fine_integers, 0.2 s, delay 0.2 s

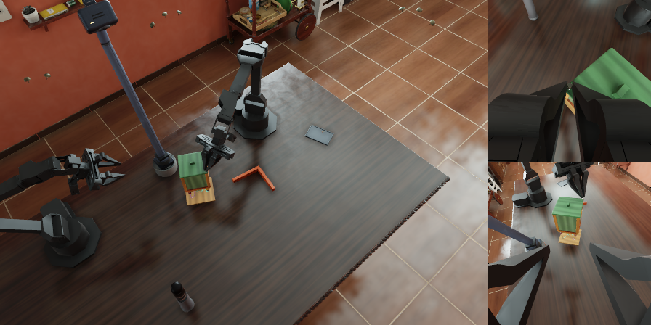R 136 -195 323, 20 75 -63, 97 -25 1, 50. L 259 68 221, 15 -61 -78, -96 -29 4, 6. Camera 941 -272 1317, -46 34 -82, 63 77 -3
13574,-19501,32325,-19252,-14989,-9277,4991,25884,6782,22140,21159,-15508,7101,595

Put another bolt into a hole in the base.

13565,-19481,32298,-19256,-15000,-9258,5051,25849,6800,22121,21156,-15516,7070,2095
